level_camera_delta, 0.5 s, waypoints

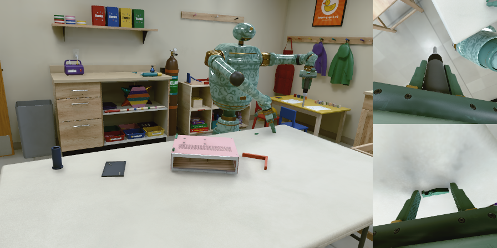R 631 584 1829, 39 91 -11, 27 0 96, 61. L 884 309 2008, 0 100 -1, -96 1 28, 33. Base. Camera 600, 1 30 95, 100 -4 0

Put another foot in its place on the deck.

R500501500500500499497 L500499500500500500467 B500500500
